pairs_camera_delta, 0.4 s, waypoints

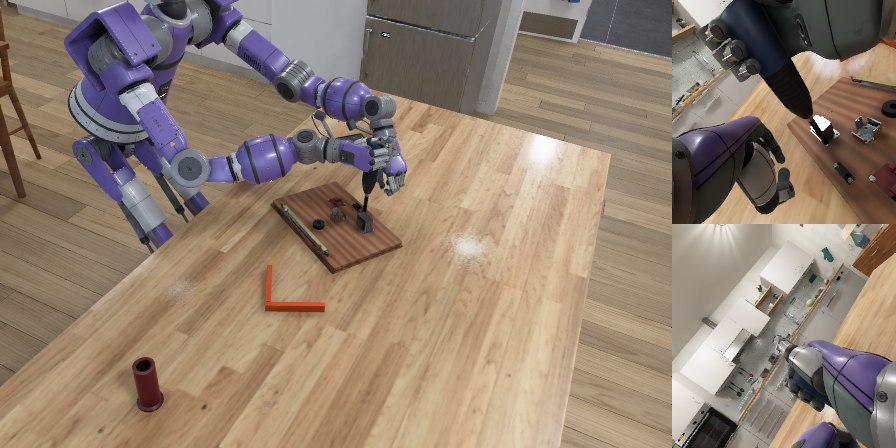R 145 -191 1439, 93 -21 28, 36 55 -75, 0, tips 66 95 80, 21 38 78, 5 35 75, -11 33 73. L 130 -87 1565, -7 78 62, -43 -58 69, 1, tips 18 -35 106, 18 -60 108, 6 -43 74, -10 -40 66. Base. Camera 1717, 8 -78 -62

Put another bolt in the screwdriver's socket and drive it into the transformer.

R: position x=-1 y=+5 z=+2 rotation rx=+0.4 ry=+0.3 rz=-0.2 thumb thumb_x=-1 thumb_y=+0 thumb_z=+0 index index_x=+1 index_y=+2 index_z=-6 middle middle_x=+1 middle_y=+3 middle_z=-6 ring ring_x=+0 ring_y=+1 ring_z=-5 | L: position x=+0 y=+0 z=+0 grip=-1 index index_x=+0 index_y=+0 index_z=+0 middle middle_x=+0 middle_y=+0 middle_z=+0 ring ring_x=+0 ring_y=+0 ring_z=+0 | base forward=+0 left=+0 turn_left=+0.0
